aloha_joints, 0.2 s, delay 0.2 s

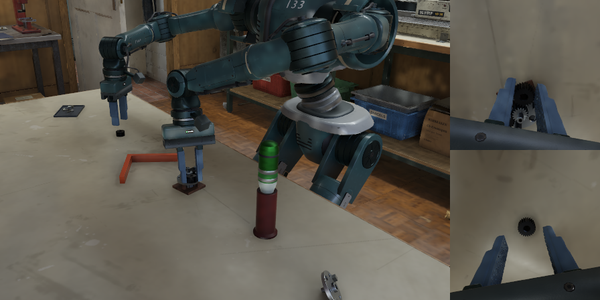R joints 62 63 -70 103 -103 88 -93, 438 -327 54, 0 0 -100, 75 66 0, 46. L joints 93 23 -112 97 -96 78 -37, 455 106 44, 6 18 -98, 93 -37 -2, 25. Torso joints 330. Base. Camera 923 886 499, -54 -75 -40, -81 58 0
[1.629, 0.394, -1.953, 1.692, -1.674, 1.363, -0.641, 0.23, 1.078, 1.102, -1.213, 1.805, -1.798, 1.532, -1.623, 0.41, 0.330, 0.000, 0.000, 0.000]

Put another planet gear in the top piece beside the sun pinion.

[1.624, 0.389, -1.954, 1.690, -1.677, 1.360, -0.636, 0.18, 1.078, 1.102, -1.213, 1.804, -1.798, 1.532, -1.624, 0.41, 0.330, 0.000, 0.000, 0.000]
